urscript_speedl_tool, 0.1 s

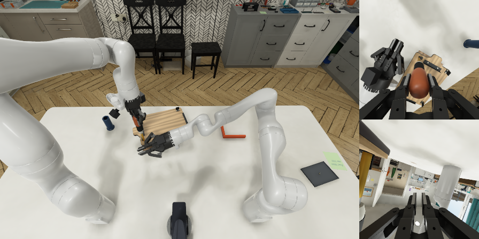R -169 677 368, -92 23 -30, 37 29 -88, 11. L -189 556 460, -1 100 0, -73 0 68, 34. Camera 1581, 0 77 63, 100 0 0

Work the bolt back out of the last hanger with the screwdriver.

speedl(in_tool([0.000, 0.000, 0.000, 0.00, 0.00, 0.00]), a=5) # right
rq_move(222) # right
speedl(in_tool([0.000, 0.000, 0.000, 0.00, 0.00, 0.00]), a=5) # left
rq_move(182) # left
